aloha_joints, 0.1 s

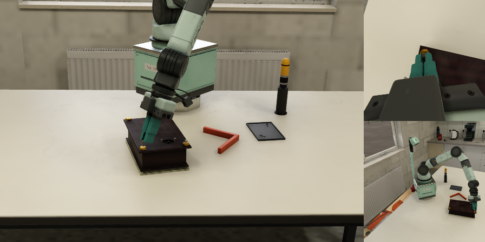R joints 22 58 -34 97 26 19 36, 340 -485 111, -6 -39 -92, -99 16 0, 6. Camera 1315 -1418 710, -62 69 -38, 74 68 2
[0.392, 1.016, -0.597, 1.689, 0.453, 0.340, 0.634, 0.07]

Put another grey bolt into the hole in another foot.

[0.393, 1.020, -0.594, 1.688, 0.454, 0.338, 0.633, 0.00]
